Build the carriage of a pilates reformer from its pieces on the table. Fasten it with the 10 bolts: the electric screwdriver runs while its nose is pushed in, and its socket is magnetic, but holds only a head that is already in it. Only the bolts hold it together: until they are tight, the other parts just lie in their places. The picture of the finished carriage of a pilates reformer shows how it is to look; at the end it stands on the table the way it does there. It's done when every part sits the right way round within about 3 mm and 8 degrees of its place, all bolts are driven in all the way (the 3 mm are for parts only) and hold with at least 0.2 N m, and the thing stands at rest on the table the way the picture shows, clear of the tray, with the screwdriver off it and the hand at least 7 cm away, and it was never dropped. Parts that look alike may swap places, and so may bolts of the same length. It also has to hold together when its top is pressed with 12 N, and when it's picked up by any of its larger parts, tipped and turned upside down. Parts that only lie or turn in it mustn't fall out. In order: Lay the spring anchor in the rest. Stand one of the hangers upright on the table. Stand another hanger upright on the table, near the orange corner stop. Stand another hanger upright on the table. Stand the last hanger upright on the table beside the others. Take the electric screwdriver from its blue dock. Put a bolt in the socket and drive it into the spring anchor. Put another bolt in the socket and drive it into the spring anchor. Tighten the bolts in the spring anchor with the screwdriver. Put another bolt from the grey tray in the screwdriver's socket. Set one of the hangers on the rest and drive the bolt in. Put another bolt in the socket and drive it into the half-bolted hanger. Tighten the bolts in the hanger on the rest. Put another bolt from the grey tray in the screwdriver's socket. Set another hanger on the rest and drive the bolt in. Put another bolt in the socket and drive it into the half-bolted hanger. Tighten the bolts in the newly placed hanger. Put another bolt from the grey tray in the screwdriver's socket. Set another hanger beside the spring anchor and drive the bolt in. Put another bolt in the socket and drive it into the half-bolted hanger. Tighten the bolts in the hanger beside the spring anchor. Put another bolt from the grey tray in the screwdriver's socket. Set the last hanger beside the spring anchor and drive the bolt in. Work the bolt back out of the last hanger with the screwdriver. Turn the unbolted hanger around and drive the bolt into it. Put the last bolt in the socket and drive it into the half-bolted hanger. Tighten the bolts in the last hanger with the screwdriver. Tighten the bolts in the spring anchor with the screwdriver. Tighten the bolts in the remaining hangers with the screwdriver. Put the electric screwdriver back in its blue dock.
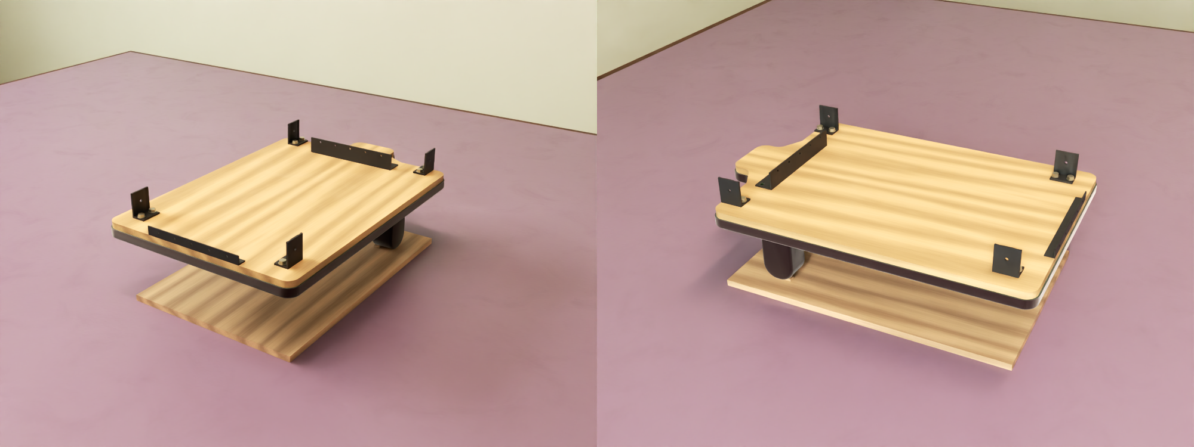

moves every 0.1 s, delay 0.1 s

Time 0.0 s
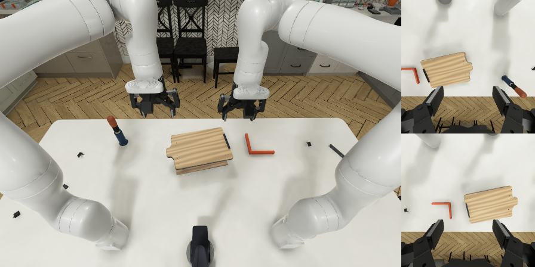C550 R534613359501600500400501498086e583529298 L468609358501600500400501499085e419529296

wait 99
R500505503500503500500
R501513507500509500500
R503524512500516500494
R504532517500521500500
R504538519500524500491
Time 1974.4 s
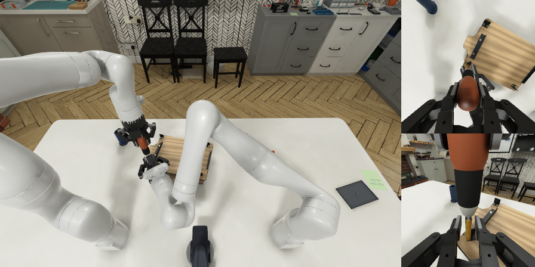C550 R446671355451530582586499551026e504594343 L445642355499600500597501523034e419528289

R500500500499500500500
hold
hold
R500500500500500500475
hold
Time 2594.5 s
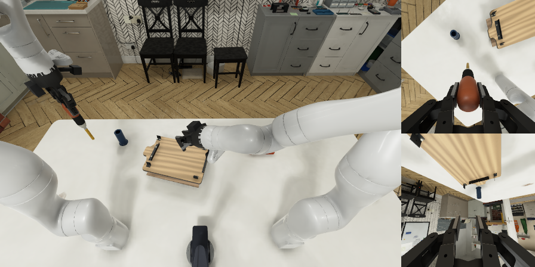C550 R484634356438558552436500423030e584529298 L390608366501600499583499444034e416529292

hold
hold
hold
hold
hold
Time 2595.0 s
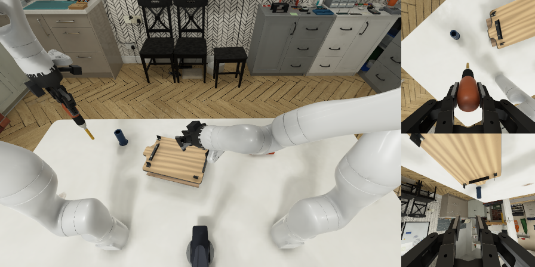C550 R484634356438558552436501423030e584529298 L390608366501600499583499444034e416529292

hold
hold
hold
hold
hold
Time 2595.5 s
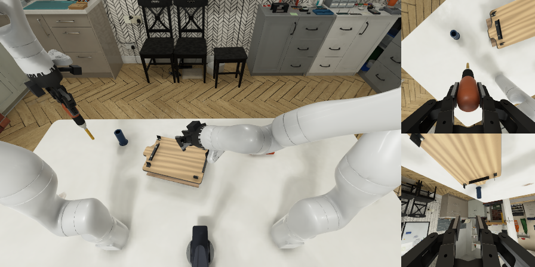C550 R484634356438558552436501423030e584529298 L390608366501600499583499444034e416529292

hold
hold
hold
hold
hold
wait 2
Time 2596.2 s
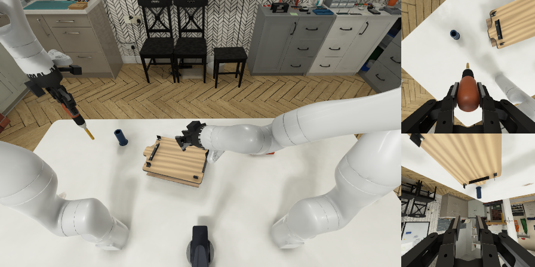C550 R484634356438558552436501423030e584529298 L390608366501600499583499444034e416529292

hold
hold
hold
hold
hold
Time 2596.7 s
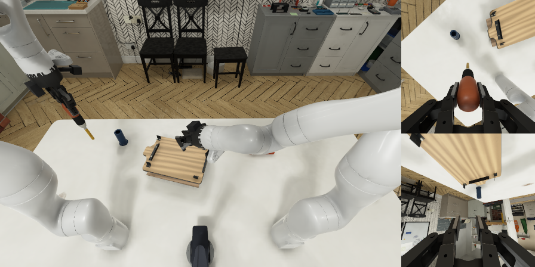C550 R484634356438558552436501423030e584529298 L390608366501600499583499444034e416529292

hold
hold
hold
hold
hold
hold
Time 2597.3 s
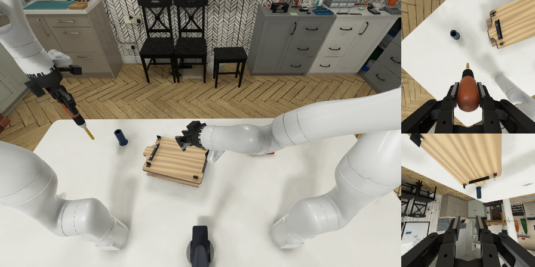C550 R484634356438558552436501423030e584529298 L390608366501600499583499444034e416529292

hold
hold
hold
hold
hold
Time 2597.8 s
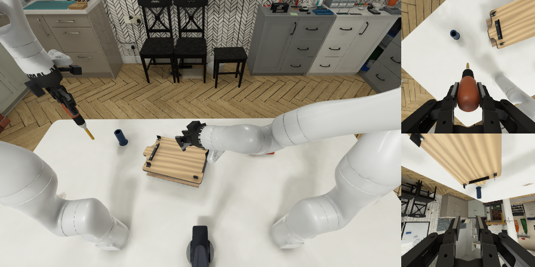C550 R484634356438558552436501423030e584529298 L390608366501600499583499444034e416529292

hold
hold
hold
hold
hold
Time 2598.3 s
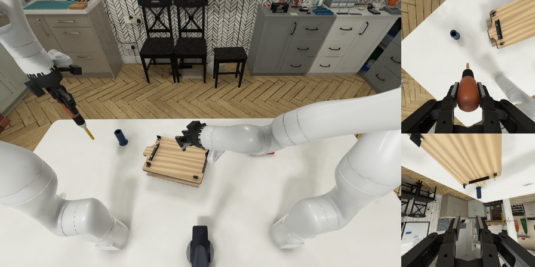C550 R484634356438558552436501423030e584529298 L390608366501600499583499444034e416529292

hold
hold
hold
hold
hold
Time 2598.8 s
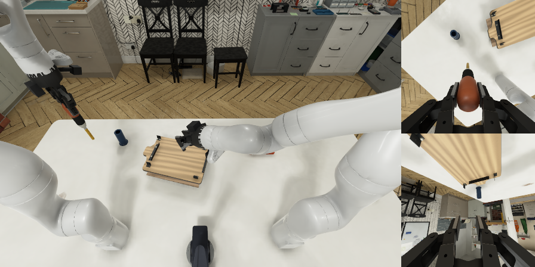C550 R484634356438558552436501423030e584529298 L390608366501600499583499444034e416529292

hold
hold
hold
hold
R500501500500499499500
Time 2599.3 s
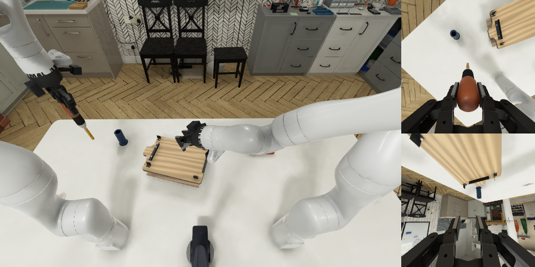C550 R484634356438558552436501423030e584529298 L390608366501600499583499444034e416529292

hold
R500501501501499499500
R501502501
R501502500500499499500
R500502500500499498500
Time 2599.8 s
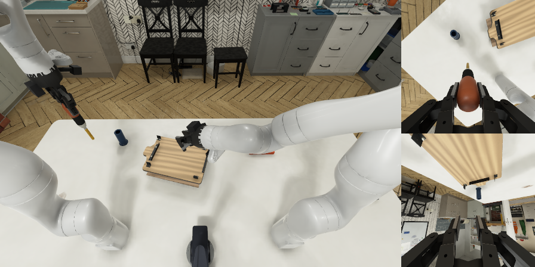C550 R484634357438559551438502422030e584529298 L390608366501600499583499444034e416529292

R500501501501498498500
R501502500501498498500
R501503500501498498500
R500503500501498498500
R500503501501498498500
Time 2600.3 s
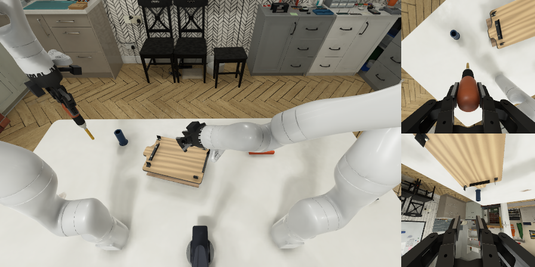C550 R485635357438560550440505420030e583529299 L390608366501600499583499444034e416529292

R500503501501498498500
R501504501501497498500e502501506
R501504501501497497500
R501504501501497497500
R500503500501497497500
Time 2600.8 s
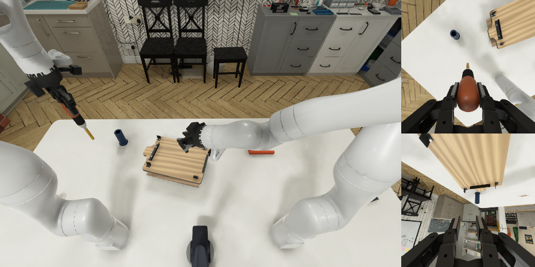C550 R485637357439562548445510417030e583529301 L390608366501600499583499444034e416529292

R502504501501497497500e502501506
R501503501501496497500
R501504502501496497500
R500504501501496497500
R501505500501496497500
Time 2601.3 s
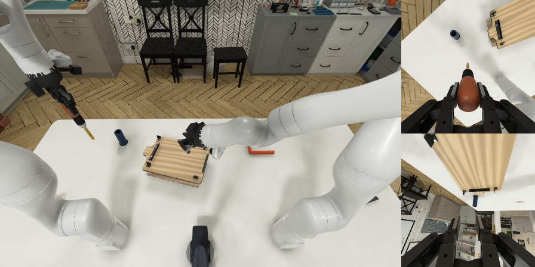C550 R485640358439565545451514414030e584530303 L390608366501600499583499444034e416529292

R501505501502495497500
R502505501502495496500
R501505500502495496500
R501504500502495497500e502501507
R502506501501495497500
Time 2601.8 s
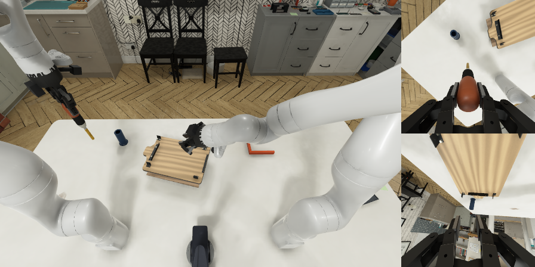C550 R486642358439567542460520411030e583530305 L390608366501600499583499444034e416529292

R501505501501495497500
R501505501502494496500
R501505501502494496500
R502505501502494497500e502502508
R502505501502494497500e504502510
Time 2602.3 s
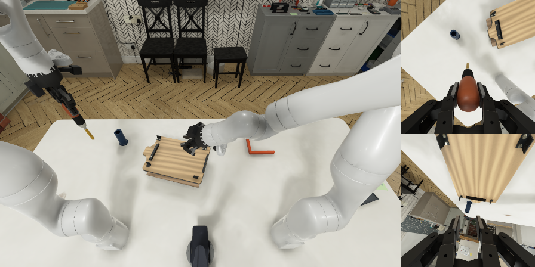C550 R487645359439570538470525408030e583531308 L390608366501600499583499444034e416529292

R502505500502493496500
R501505500502493496500
R501505500502493497500
R502506501502493497500
R502505501502493497500
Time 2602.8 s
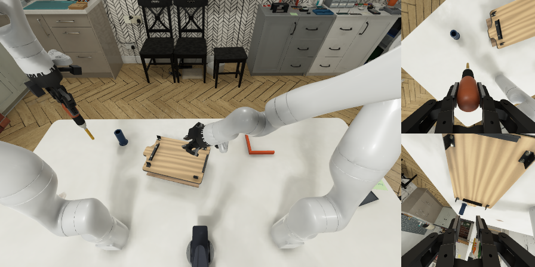C550 R488648359439572533485530406030e584532312 L390608366501600499583499444034e416529292

R502505500502493497500
R501505501502492497500
R501505501502492497500
R502505500502492497500
R502505500503492498500
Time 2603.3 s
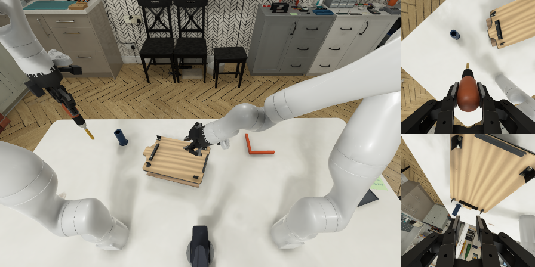C550 R489650359439575527500534406030e585533316 L390608366501600499583499444034e416529292

R502505500503491498500e503503508
R502505500502491498500
R501505500503490498500
R502505500503489498500
R502504500503490498500
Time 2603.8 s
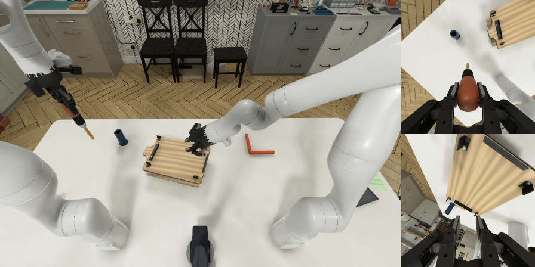C550 R490653359438576521516539409030e586534321 L390608366501600499583499444034e416529292

R501503500503491498500e501502506
R502504500503491499500e501502507
R502504500503490499500
R503504501503490499500
R502503500503490500500
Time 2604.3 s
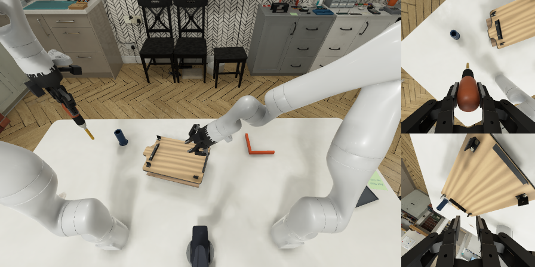C550 R491655359437576514533543416030e588536325 L390608366501600499583499444034e416529292

R502503500503490500500e504504509
R501503499503490500500
R501503500504490500500e502503507
R503503500504490500500
R503502501504490501500e504504508
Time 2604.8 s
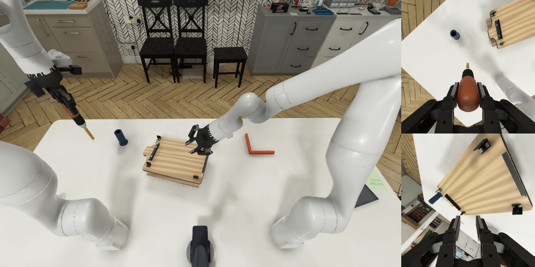C550 R492656359435576507548548427030e590538329 L390608366501600499583499444034e416529292

R502502500503490501500
R502502500503490501500
R502502500504490501500e505505508
R502501500505490502500e504504507
R502501500504490502500
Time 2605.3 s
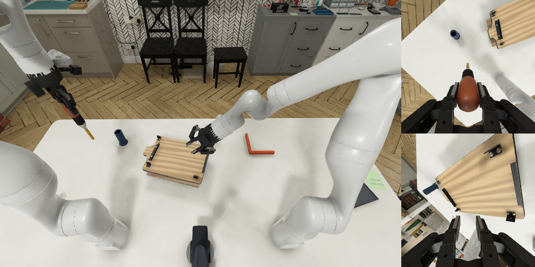C550 R493657359433574500560554441030e592540334 L390608366501600499583499444034e416529292

R503501501504490502500e505505509
R503501501505490503500e505505509
R502501501505490503500
R502501500504490503500
R503500501505490503500e506505508
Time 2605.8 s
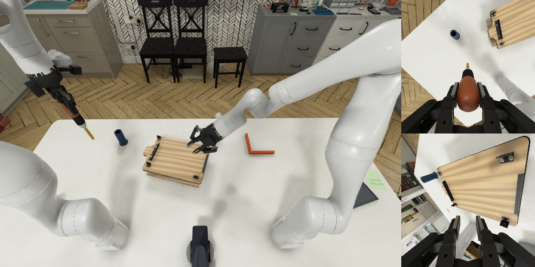C550 R494658360430571494567561458030e595542338 L390608366501600499583499444034e416529292

R503500501505491504500
R502500500505491504500e505505507
R503500501505491504500
R503499501506490504500e505505507
R504499502506490504500
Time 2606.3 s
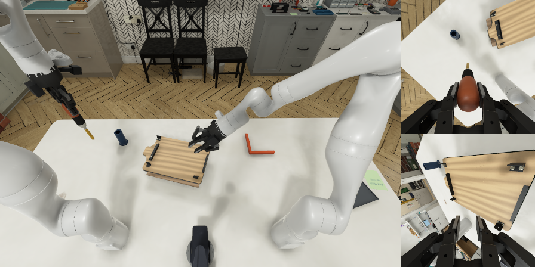C550 R496658360427567488568569476030e598545342 L390608366501600499583499444034e416529292

R503499501506491504500e505505507
R503499501505491505500e505506507
R503499501505491505500
R504499502506492505500e507507507
R503498501506492506500
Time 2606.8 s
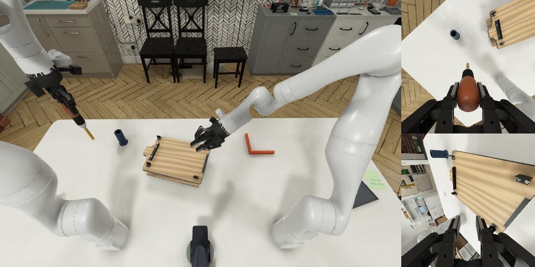C550 R498657361424563482564576495030e601548346 L390608366501600499583499444034e416529292

R504498502506492506500e507507507
R504498502507491506500
R504499501507491506500e505506506
R505499501506492506500
R504498502506493506500e507506506
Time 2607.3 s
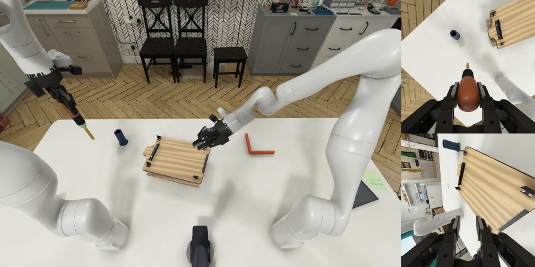C550 R500657362421557478555582515030e605552349 L390608366501600499583499444034e416529292

R504498502507493506500
R504498502507493506500e507506505
R505498502507493506500
R505497502507493507500e507507505
R505497502507494507500
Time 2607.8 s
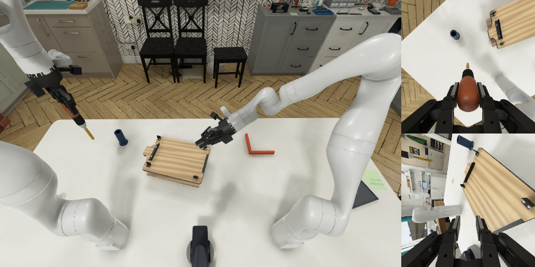C550 R503655363418551474542585532030e609555352 L390608366501600499583499444034e416529292

R504497502507494507500e506507505
R505498502507494506500
R505498502507494506500e507507505
R506498503507494507500e507508505
R505497502507494507500
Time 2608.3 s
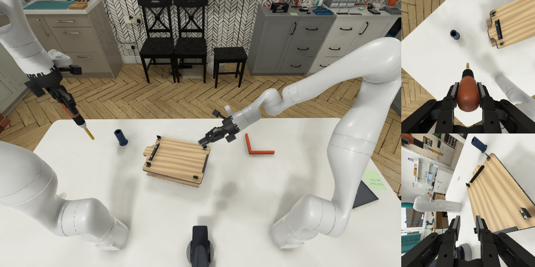C550 R505654365415545471528583548030e613559354 L390608366501600499583499444034e416529292

R505497502507495507500e508507504
R505497502507495507500
R506498503508496507500e507507504
R506497502508496507500
R505497502507496507500e506506503
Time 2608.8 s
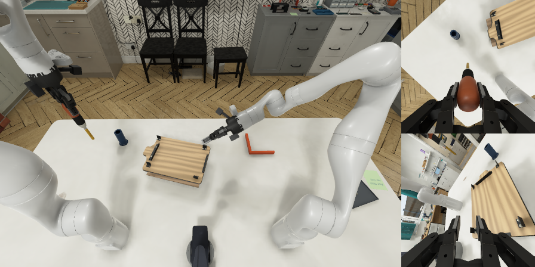C550 R508653366413538469512578561030e617562356 L390608366501600499583499444034e416529292

R506497503507496507500
R505497501507496507500e506507504
R506497502507496507500
R505497502507497506500e506506503
R506498503507497506500
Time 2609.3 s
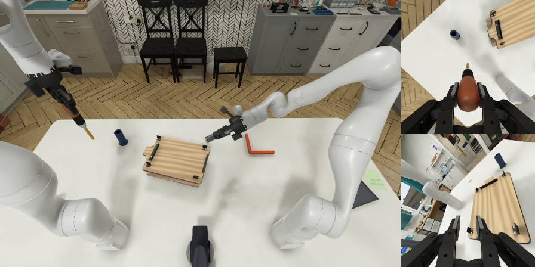C550 R511651367411531468498570572030e621566358 L390608366501600499583499444034e416529292

R506497502507497507500e505506503
R506498503507497507500
R505497501507497506500
R506497501507498506500e506505501
R506497502507498506500
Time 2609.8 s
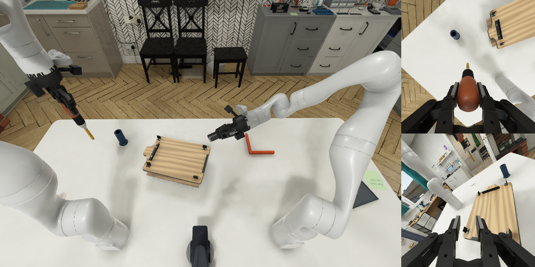C550 R514649368409525467487558580030e624570359 L390608366501600499583499444034e416529292

R506498502506498506500e505506502
R505497502506498506500
R505497502506498506500e505506502
R506498502506499506500
R506498501506499506500e505505501
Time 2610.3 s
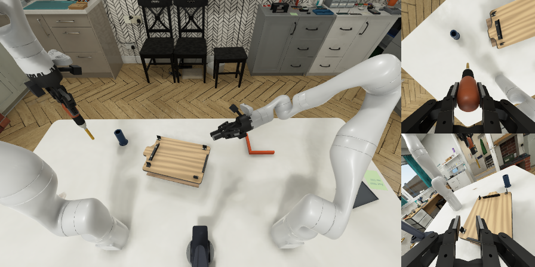C550 R517648369408519467478546586030e627572360 L390608366501600499583499444034e416529292

R506498501506499505500
R504498502506499505500
R505498502506499505500e505506502
R505498501506499505500
R505498501505499505500e503504501
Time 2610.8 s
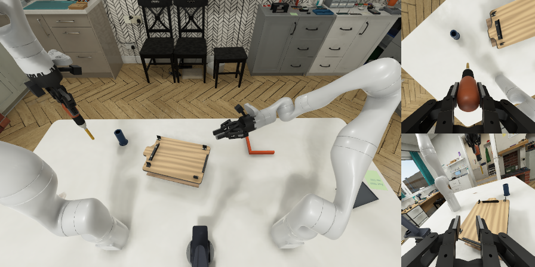C550 R520647370407514467473534590030e631575360 L390608366501600499583499444034e416529292

R505498502505499505500
R504498502505499504500
R505498502505500504500e504504500
R505498501505500504500
R505499500504499504500
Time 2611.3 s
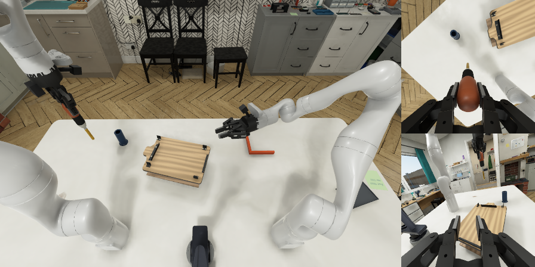C550 R523646371406509467470522593030e633578361 L390608366501600499583499444034e416529292

R504499501504499504500e502504502
R504499501504500503500
R503498501504500503500
R503498500504500504500
R503499501504500503500e502503501
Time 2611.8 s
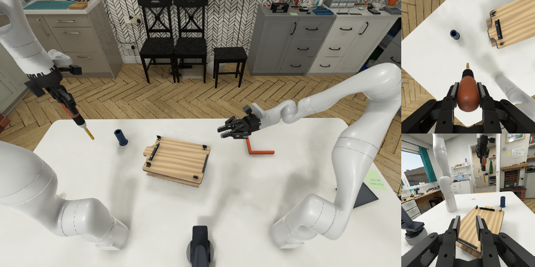C550 R525645371406506467468513594030e635579361 L390608366501600499583499444034e416529292

R504499501503500503500
R503499501503500503500
R503499501503500502500
R502499500503500502500e499500500
R502499500503500502500
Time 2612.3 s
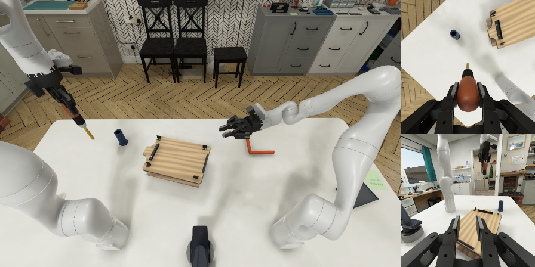C550 R527644372405503468468506595030e637581361 L390608366501600499583499444034e416529292

R502499500502500502500
R502499501502500502500
R502500501
R502500500501500501500
R501499500501500501500
